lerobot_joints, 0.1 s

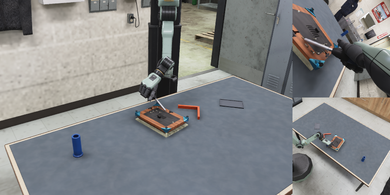R joints 6 12 112 -37 -85 17, 608 -190 70, -1 -37 -93, 77 -59 23, 0, tips 80 115 94, 28 48 100, 7 42 87, -15 41 77. Torso joints 537. Base. Camera 2132 -265 836, -90 5 -44, 5 100 1
{"j1.pos": 6.3, "j2.pos": 12.0, "j3.pos": 112.2, "j4.pos": -36.8, "j5.pos": -84.6, "j6.pos": 17.1, "grip.pos": 0, "thumb_x.pos": 79.5, "thumb_y.pos": 115.4, "thumb_z.pos": 94.0, "index_x.pos": 27.8, "index_y.pos": 47.6, "index_z.pos": 99.7, "middle_x.pos": 6.6, "middle_y.pos": 41.6, "middle_z.pos": 86.7, "ring_x.pos": -14.9, "ring_y.pos": 41.2, "ring_z.pos": 77.2, "t1.pos": 536.6, "forward.pos": 0.0, "left.pos": 0.0, "turn_left.pos": 0.0}

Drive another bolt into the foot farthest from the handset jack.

{"j1.pos": 5.3, "j2.pos": 12.9, "j3.pos": 111.4, "j4.pos": -37.4, "j5.pos": -85.1, "j6.pos": 17.8, "grip.pos": 0, "thumb_x.pos": 79.0, "thumb_y.pos": 114.5, "thumb_z.pos": 95.8, "index_x.pos": 28.2, "index_y.pos": 47.9, "index_z.pos": 90.1, "middle_x.pos": 6.7, "middle_y.pos": 45.0, "middle_z.pos": 78.9, "ring_x.pos": -15.0, "ring_y.pos": 43.8, "ring_z.pos": 72.0, "t1.pos": 536.7, "forward.pos": -0.2, "left.pos": 0.0, "turn_left.pos": 0.0}
